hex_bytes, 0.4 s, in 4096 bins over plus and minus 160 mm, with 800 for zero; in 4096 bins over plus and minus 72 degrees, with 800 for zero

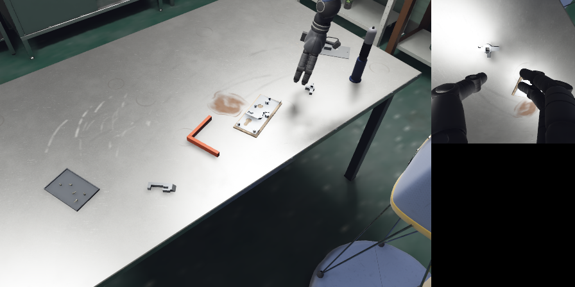R 321 894 1116, -15 99 -6, -32 -11 -94, 65, tips 0 -45 176, 15 43 178, -15 43 178. Base. Camera 997, 0 76 65, 100 0 0

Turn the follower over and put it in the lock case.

8F573E8B27C16207EA8AC800800800800800800800800800800800800
